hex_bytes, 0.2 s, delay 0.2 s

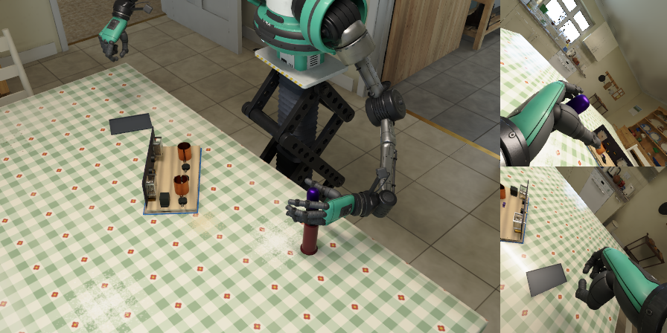R -456 831 1598, 0 100 0, -53 0 -85, 4, tips 18 33 107, 18 61 108, 6 43 74, -10 40 66, -21 39 60. L 124 882 968, -89 -7 45, 44 13 89, 96, tips 15 12 123, 21 -105 124, 4 -107 125, -13 -107 122, -27 -102 103. Base. Camera 1069, 0 63 77, 100 1 0

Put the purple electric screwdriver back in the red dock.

800800800800800800F4E80080080080080080080080080080080080080080080089C7EB65E800800800000800800800800800800800800800800800800800800800800800800
